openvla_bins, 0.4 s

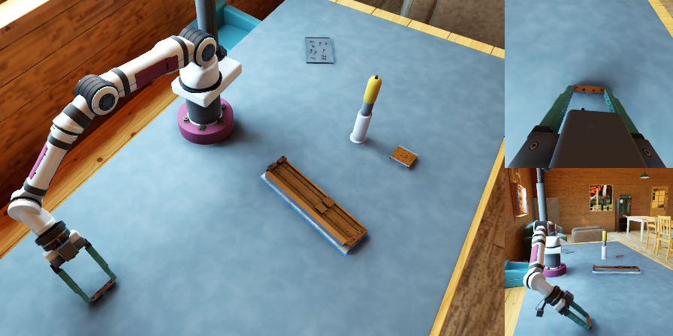R -354 273 959, 54 79 29, -65 61 -46, 61. Camera 946, 0 -61 -80

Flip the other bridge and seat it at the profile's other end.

153 110 118 157 134 147 162
